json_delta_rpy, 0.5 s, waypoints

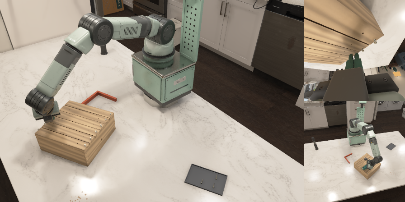R 572 -53 128, -19 -54 -82, 96 -29 -3, 6. Camera 762 914 913, -48 -62 -62, -79 61 0

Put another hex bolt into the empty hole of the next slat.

{"arm": {"position": {"x": 0.0, "y": 0.1, "z": -3.1}, "grip": 0.00}}
